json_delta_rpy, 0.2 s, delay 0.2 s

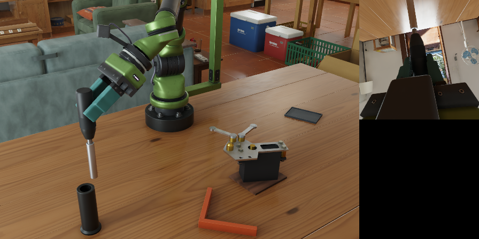R 361 -411 300, -1 -79 -61, 100 -1 0, 33. Camera 1062 -653 647, -74 49 -46, 55 84 0

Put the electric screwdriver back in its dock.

{"arm": {"position": {"x": -0.4, "y": -2.2, "z": -5.4}, "grip": 0.25}}
